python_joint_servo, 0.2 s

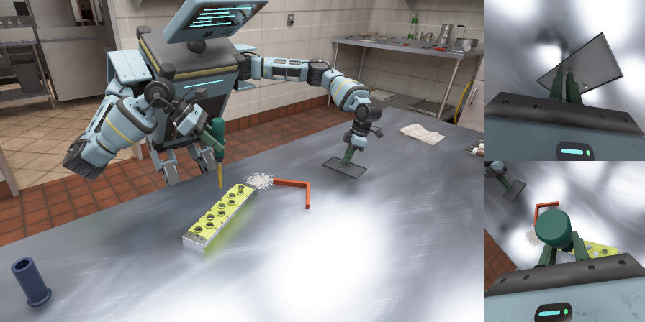R joints 83 43 -29 123 73 -85 9, 521 -157 239, 46 55 -70, 77 -64 0, 29. L joints 121 49 -109 65 109 -79 -122, 573 410 23, -15 -15 -98, 72 -70 0, 8. Torso joints 354. Base. Camera 1145 -542 601, -70 52 -49, 60 80 0
right.servo_j([1.444, 0.751, -0.514, 2.149, 1.270, -1.486, 0.162])
right.gripper.move(0.029)
left.servo_j([2.108, 0.864, -1.905, 1.141, 1.898, -1.377, -2.133])
left.gripper.move(0.008)
torso.move(0.354)
base.move(0.000, 0.000, 0.000)

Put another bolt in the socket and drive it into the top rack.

right.servo_j([1.445, 0.751, -0.514, 2.150, 1.271, -1.486, 0.163])
right.gripper.move(0.000)
left.servo_j([2.120, 0.876, -1.903, 1.172, 1.892, -1.381, -2.113])
left.gripper.move(0.015)
